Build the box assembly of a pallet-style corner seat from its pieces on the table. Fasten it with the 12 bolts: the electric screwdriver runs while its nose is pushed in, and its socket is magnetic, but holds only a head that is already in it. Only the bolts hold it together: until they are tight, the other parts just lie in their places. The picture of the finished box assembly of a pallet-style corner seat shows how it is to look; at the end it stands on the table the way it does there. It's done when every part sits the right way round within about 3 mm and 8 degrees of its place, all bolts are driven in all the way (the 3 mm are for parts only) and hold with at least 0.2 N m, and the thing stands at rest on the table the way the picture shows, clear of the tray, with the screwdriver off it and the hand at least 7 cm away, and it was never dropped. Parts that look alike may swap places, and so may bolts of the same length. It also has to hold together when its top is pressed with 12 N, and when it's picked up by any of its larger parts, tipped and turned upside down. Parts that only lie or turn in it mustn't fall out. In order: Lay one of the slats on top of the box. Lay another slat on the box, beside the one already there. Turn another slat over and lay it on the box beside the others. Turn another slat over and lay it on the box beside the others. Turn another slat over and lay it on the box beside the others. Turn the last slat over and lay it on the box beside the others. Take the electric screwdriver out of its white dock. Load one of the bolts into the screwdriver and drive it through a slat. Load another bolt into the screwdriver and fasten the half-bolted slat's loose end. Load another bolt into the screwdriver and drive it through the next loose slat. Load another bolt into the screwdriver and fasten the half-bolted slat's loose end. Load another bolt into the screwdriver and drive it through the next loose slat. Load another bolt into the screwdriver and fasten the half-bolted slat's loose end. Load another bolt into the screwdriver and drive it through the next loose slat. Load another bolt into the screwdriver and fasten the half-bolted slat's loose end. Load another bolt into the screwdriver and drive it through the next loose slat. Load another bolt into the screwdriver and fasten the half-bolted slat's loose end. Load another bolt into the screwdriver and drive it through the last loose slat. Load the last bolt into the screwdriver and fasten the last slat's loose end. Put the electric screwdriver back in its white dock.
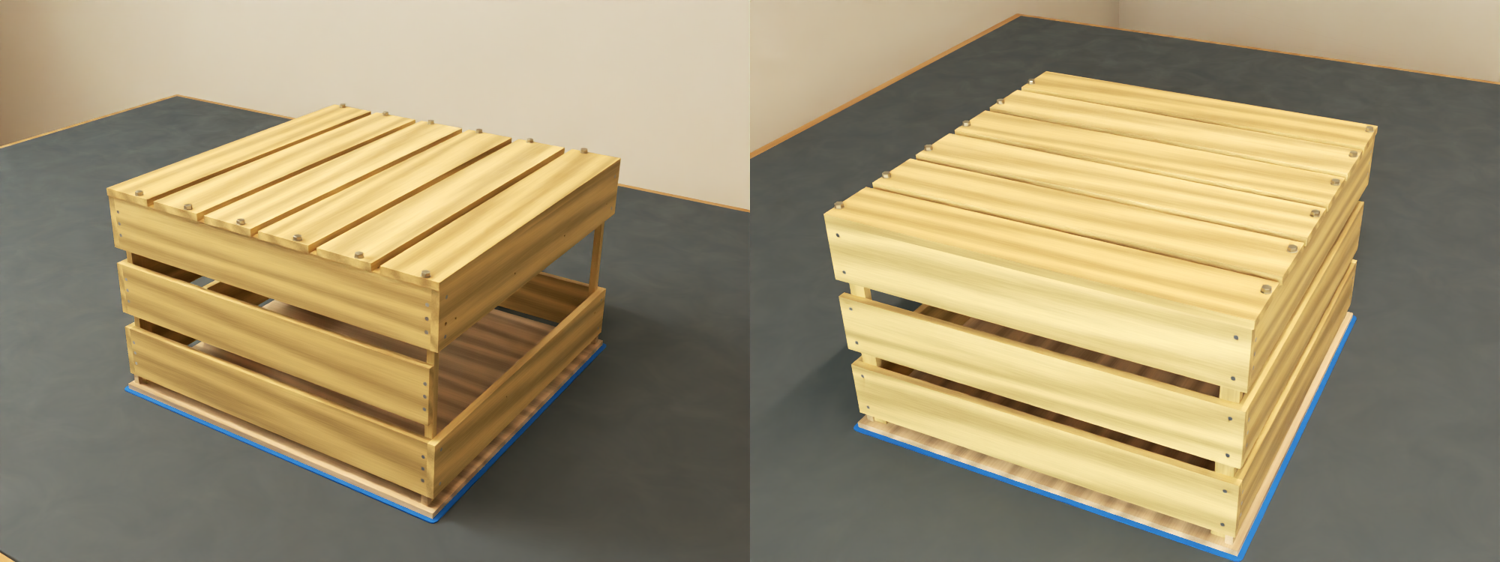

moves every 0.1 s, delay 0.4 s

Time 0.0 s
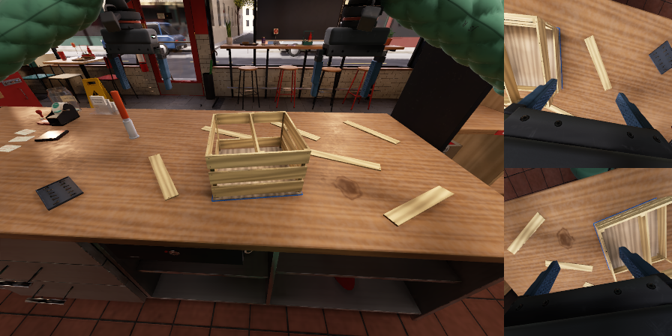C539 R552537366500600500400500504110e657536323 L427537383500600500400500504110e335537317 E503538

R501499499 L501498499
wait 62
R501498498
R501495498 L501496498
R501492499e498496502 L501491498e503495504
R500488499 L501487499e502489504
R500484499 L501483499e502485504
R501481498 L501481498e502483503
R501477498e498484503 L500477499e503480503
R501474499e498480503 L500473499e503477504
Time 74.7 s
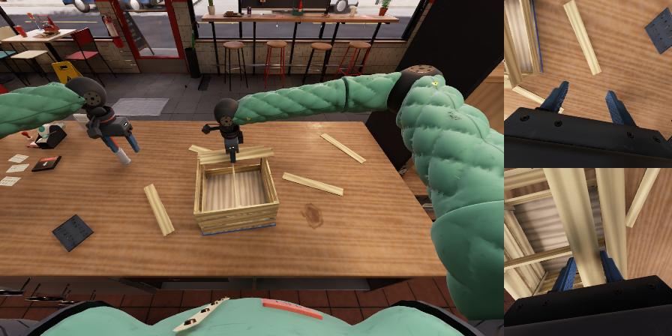C549 R479637384499599510483490598045e603556362 L383619373500600500400500499070e311554269 E500548

R500501499
hold
hold
hold
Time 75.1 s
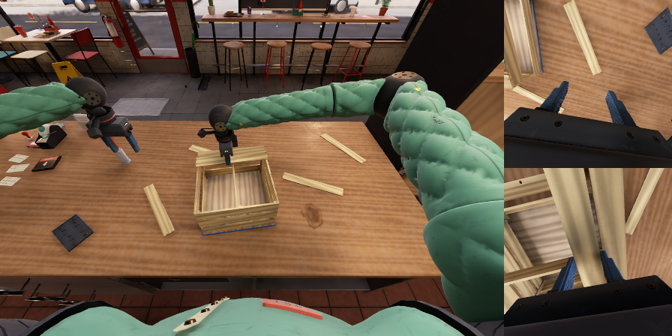C549 R474643386498599511484489598045e597560364 L383619373500600500400500499070e311554269 E500548

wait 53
R501499499
R502500499
R502502499
R502503499501501501500
R502503499
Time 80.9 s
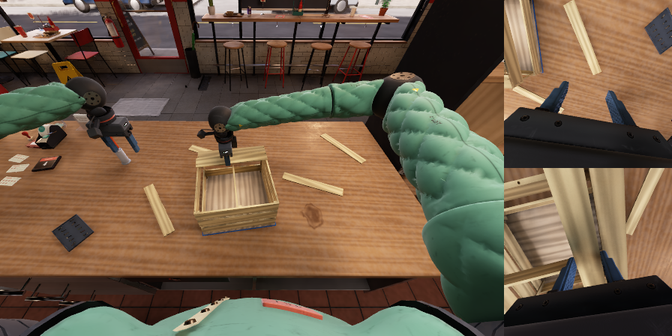C549 R474644386499599511484489598045e597560364 L383619373500600500400500499070e311554269 E500548

R502501499
R501500499
hold
hold
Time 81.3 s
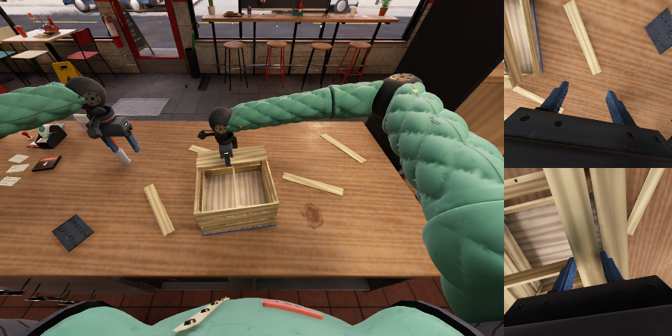C549 R474645386498599511485488598045e597561364 L383619373500600500400500499070e311554269 E500548

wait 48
R501499499500500500514
R501499499500500500508
hold
hold
L501499498
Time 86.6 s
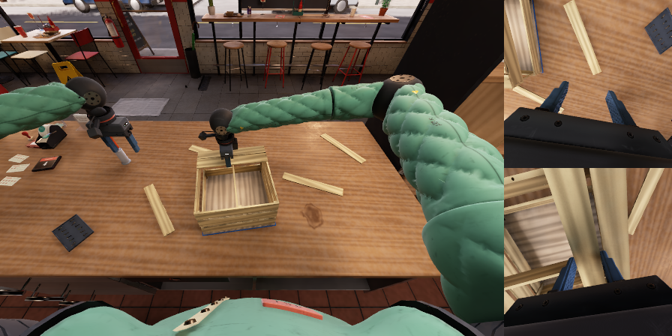C549 R474646386498599512485488598045e598562363 L383619373500600500400500499070e311554269 E500548

R501496499 L502503496500499501500
R501493498 L503508494500497501500
R501488499 L505517491500493500500
R502485499 L507525487500491500500
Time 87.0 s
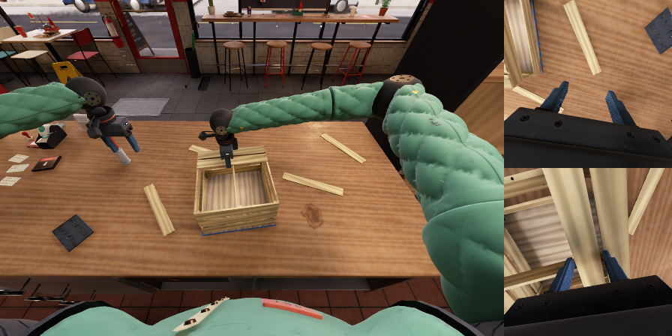C549 R474646386498599511485488598053e598562363 L383619373500600500400500499070e311554269 E500548

R506486498e501493500 L509534483500489500500
R512489497 L510540481500487500500
R522488495 L510543481500485500500
R533486493500500500517 L510543481500485500500
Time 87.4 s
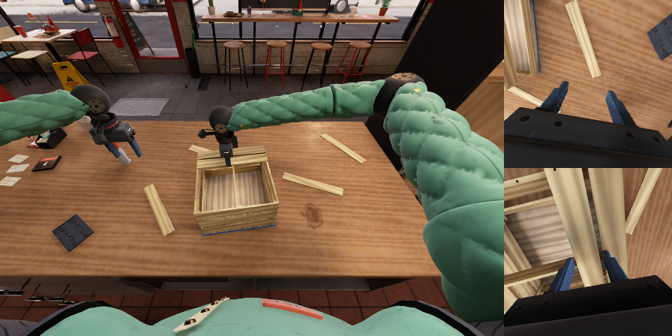C549 R474643386498599512485488598053e598561363 L384625370500600500400500492070e311556268 E500548

R544484492499500500500 L510544481500485500500
R551485491498500500500 L509543481501486500500e503510507
R554487490 L509543481501486500500
R556488490498500500500e545493477 L508543481500486500500
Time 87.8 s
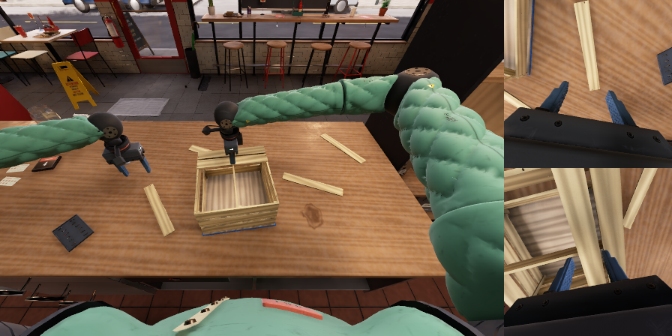C549 R481638385498599512485488598053e603557362 L388643363499600500404499472070e311559267 E500548

R554489490498500499500 L507541484500488500500
R554490490498500499500 L506537487500490500500
R554492489 L505531489500492500500
R555490490498500500500e542496468 L505521492501495500500
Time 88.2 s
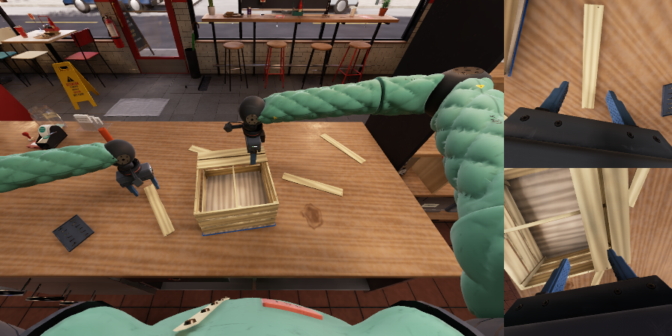C549 R502633382498599510485490598070e623554354 L392663356499600500412499452070e311564268 E500548

R555491490 L504513495e503508508
R554492490498500499500e537497466 L502506497
R555493489498500499500
R555488491498500499500
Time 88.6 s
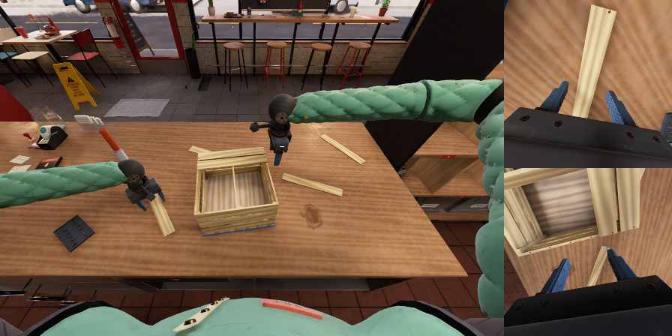C549 R525630378498600508485492598070e643553342 L394680351499600500420499441070e312570271 E500548

R556492489e533498459 L500500499
R555492489498500500500 Le502502506
R556491489
R554490490499500499500
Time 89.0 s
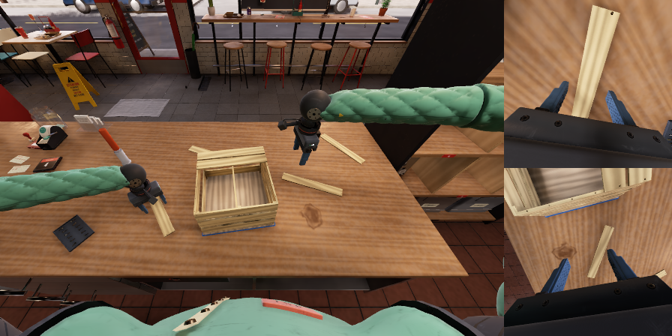C549 R548626374499600505484495599070e661550325 L394682350499600500420500440070e312571271 E500548

R555495490498500499500
R553493491498500499500
R548494491
R540495492499500499500
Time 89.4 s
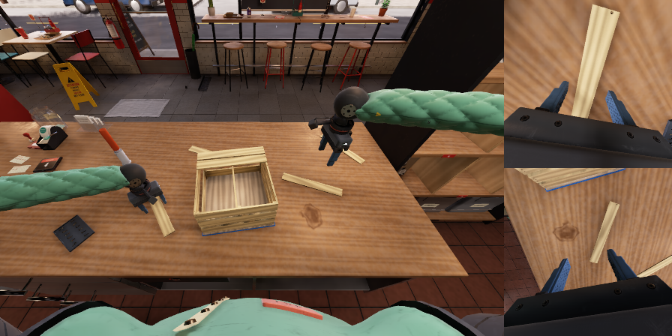C549 R571623371499600503484497599070e676548305 L394682350499600500420500440070e312570272 E500548

R529496494
R519497496499500500500
R509498498
hold
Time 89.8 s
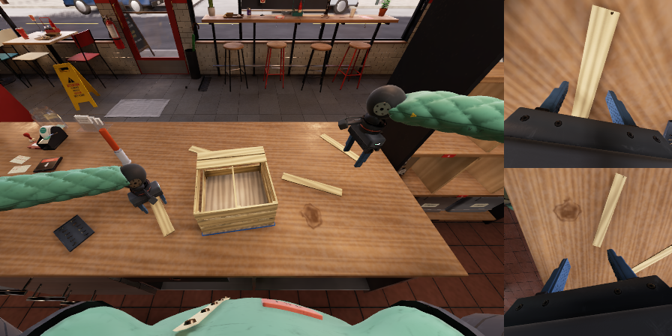C549 R592621367500600501484499599070e686550285 L393682351499600500420499440070e311571272 E500548

hold
hold
hold
R500499498
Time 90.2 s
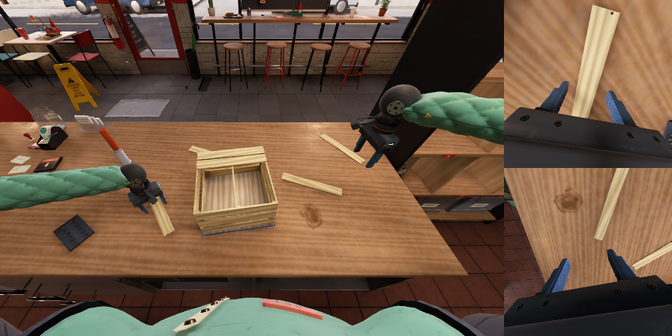C549 R600620367500600500484500599070e689551278 L393682351499600500420499440070e311571272 E500548

hold
hold
hold
hold
hold
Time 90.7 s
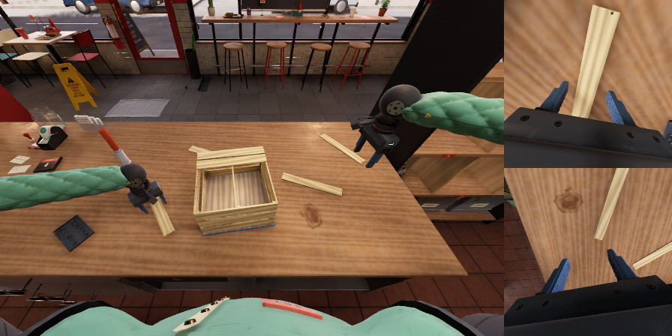C549 R600620366500600500484500599070e689551278 L394682351499600500420499440070e311571272 E500548

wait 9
R499498499 L500499499500499500487
R496498500500499502500 L500503499
R492497501500497504500 L500508499
R488497502501495505500 L500514499
R484496502501494506500 L500517499
R479496502501492508500 L500517499
R475495503502491511496e496498511 L500513499
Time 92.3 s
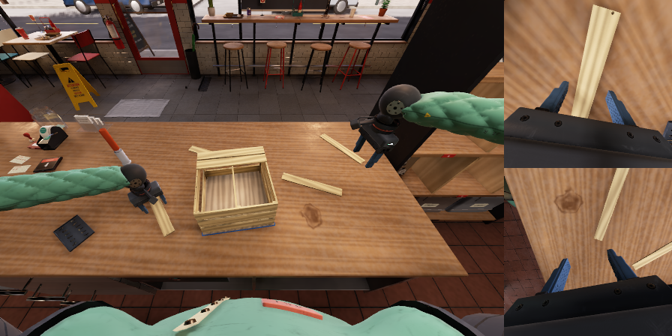C549 R599620367499600500484500599070e689551278 L393683351499600500420499439062e312571272 E500548

R470494504502489513500 L500508499500500499500
R467492505503488514500 L500503499500500500460
R465493505504487515506 L500502499500500500460
R465492505505487515500 L501499499500500500460
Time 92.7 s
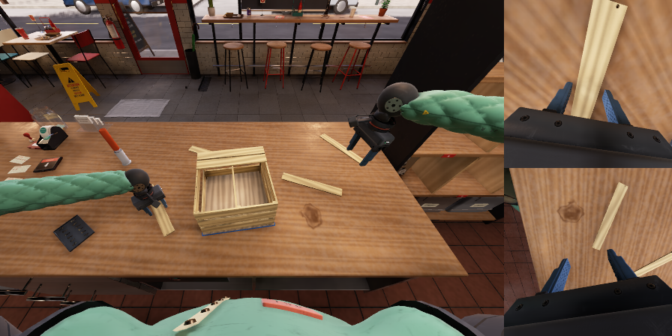C549 R592619368490599500475497597070e689552280 L393690350499600500420499439057e313574274 E500548

R465492505505487515500e494503515 L500498499500500500460
R465492505506488515500 L500498499500500500490e500504503
R464491505507488516500e493505516 L500498499500500500490
R465492504507489515500 L501498499500500500490e500505502
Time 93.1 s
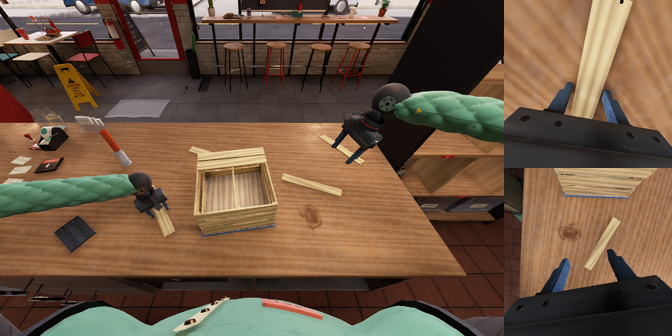C549 R578618370470595500460487591070e687554284 L394694350500600500420499439045e313575276 E500548

R464488505508489516500e492505518 L501492500
R464493504508489516500 L502486498500500499500
R465489505509490516500 L506471500501501496500
R466491504509491515500 L511462502501503492500e496486493
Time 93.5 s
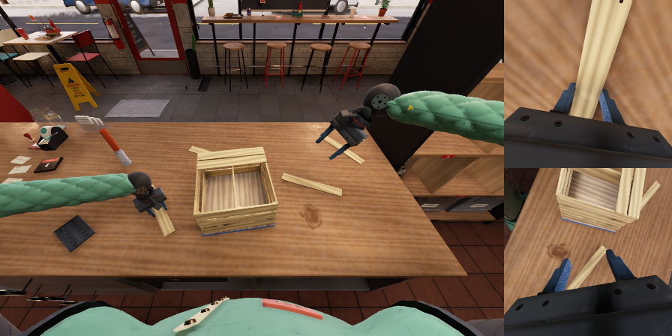C549 R563615372450587500448470580066e685555288 L394693350500600499420499439045e313575275 E500548

R466491504510491515500 L517455503500505487500
R466491505511491516500 L523450504501507483500
R466491505511492515500 L528450506502508481500
R466490505512493515500e487521520 L531450508502508479500
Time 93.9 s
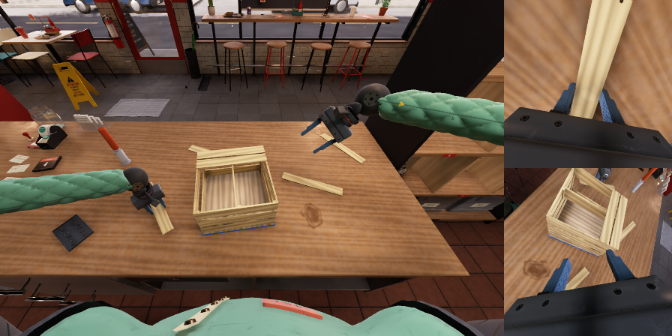C549 R547609375432573500446449567066e683557294 L395685350502600500420502440045e312572272 E500548

R466490504512493515500 L534451508503508478500e500493500
R467491504512494516500 L537452509504508478500
R467490504513495516500 L540453510504508478500
R468492504513496515500 L542457510504508478500
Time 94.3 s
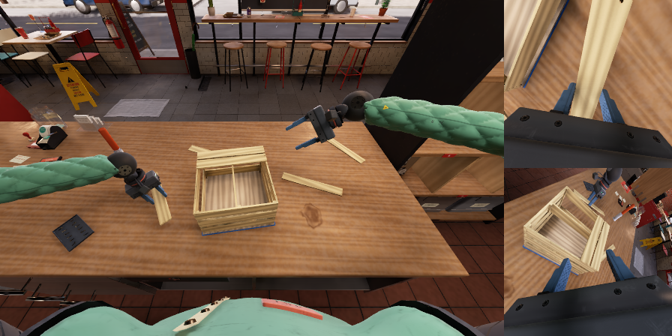C549 R532606377417556500452429550066e679564301 L404666353525597501417521448045e309566266 E500548

R469491504513496515500 L543457510506507478500
R469491503512497515500 L544456510507506477500
R472491502511498513500 L544458510506506478500
R472491502510498512500 L546458510507506478500e509510525
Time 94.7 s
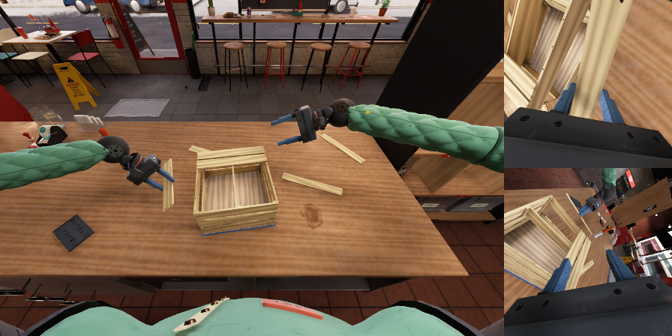C549 R517602379407536500466412532066e673575308 L419646357554584501423549459045e309564265 E500548

R475493502509499511500e473544509 L546460511508505478500
R478494501508499509500e472547506 L547460511508504477500
R483496501506500506500 L547463510508503478500
R486496500504500505500e479529505 L548463510508502478500
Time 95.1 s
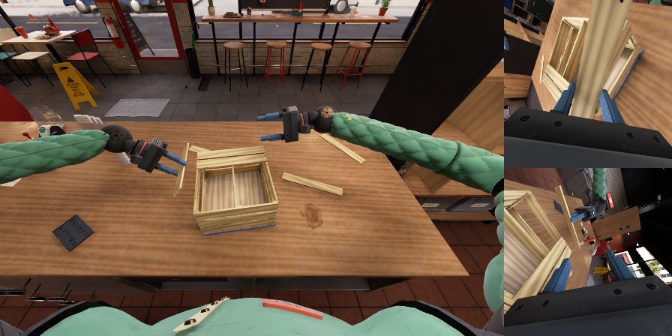C549 R504598381401516500484402514066e665592312 L437628361577563501439574472045e311566270 E500548

R489497499e482524504 L550465509508502478500e520534533
R493498500501500502500 L549470508508502479500
R496497500501500501500 L544475507507501483500e526547528
R497498499 L537482505505500487500e526550521
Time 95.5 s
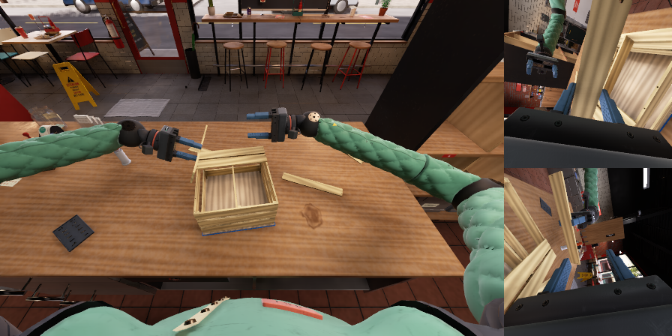C549 R494597382400504499496400503066e655609315 L456612366593536501464592485045e315572279 E500548

L527488502503500492500e522543514
L518492500501500496500e517531510
L509495499
hold
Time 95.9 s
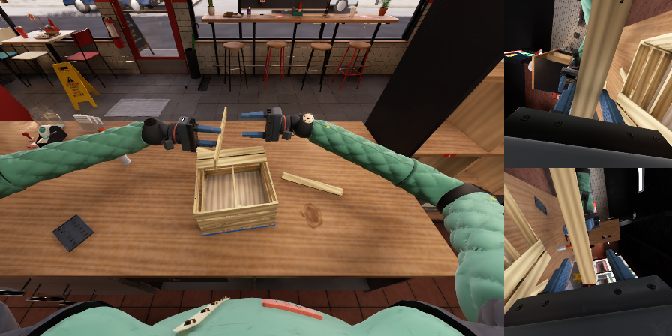C549 R490596382400500499500400500066e651615315 L476599370600508500492600496045e323587291 E500548

hold
hold
hold
hold
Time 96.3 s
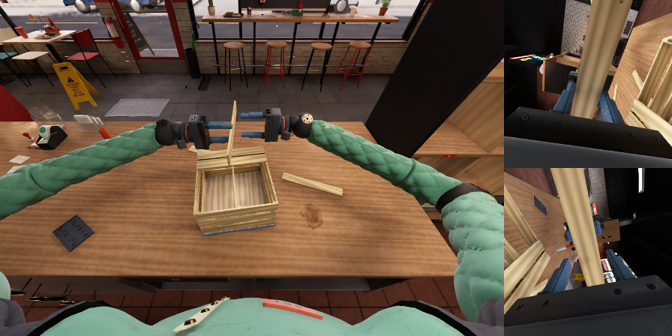C549 R489596382400500499500400500066e650615316 L484596371600500501500600499045e329599294 E500548

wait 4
R499498499500500500491
R497498499
R494499498
R490499498500500501500
R488499498
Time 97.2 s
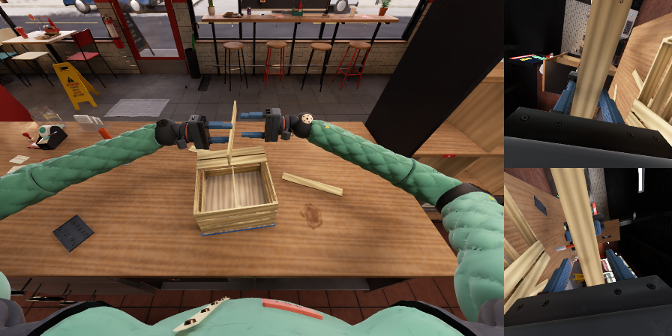C549 R489596382400500499500400500066e650615316 L484596372600500501500600499045e329599294 E500548

R489499499
R492498499
R495498498
R498498498
